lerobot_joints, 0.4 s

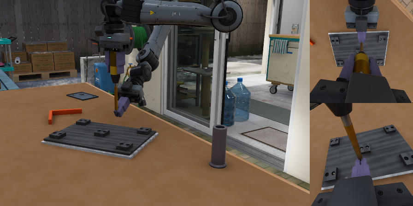R joints -29 1 -32 78 -5 4 -20, 227 71 73, 61 59 -53, 69 -72 -1, 2. L joints -23 4 -23 122 -32 -100 -91, 239 82 227, 0 0 -100, -56 83 0, 35. Torso joints 648. Base. Camera 517 1144 400, -36 -90 -26, -93 37 1
{"right_j1.pos": -29.0, "right_j2.pos": 1.2, "right_j3.pos": -31.6, "right_j4.pos": 77.7, "right_j5.pos": -5.3, "right_j6.pos": 3.8, "right_j7.pos": -19.9, "right_grip.pos": 2, "left_j1.pos": -23.2, "left_j2.pos": 3.9, "left_j3.pos": -23.5, "left_j4.pos": 121.9, "left_j5.pos": -32.5, "left_j6.pos": -100.3, "left_j7.pos": -91.0, "left_grip.pos": 38, "t1.pos": 648.0, "forward.pos": 0.0, "left.pos": 0.0, "turn_left.pos": 0.0}

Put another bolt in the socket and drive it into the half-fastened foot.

{"right_j1.pos": -29.0, "right_j2.pos": 1.3, "right_j3.pos": -31.5, "right_j4.pos": 77.7, "right_j5.pos": -5.3, "right_j6.pos": 3.8, "right_j7.pos": -19.8, "right_grip.pos": 0, "left_j1.pos": -22.6, "left_j2.pos": 4.1, "left_j3.pos": -24.4, "left_j4.pos": 121.4, "left_j5.pos": -32.5, "left_j6.pos": -100.8, "left_j7.pos": -90.0, "left_grip.pos": 27, "t1.pos": 648.1, "forward.pos": 0.0, "left.pos": -0.2, "turn_left.pos": 0.0}
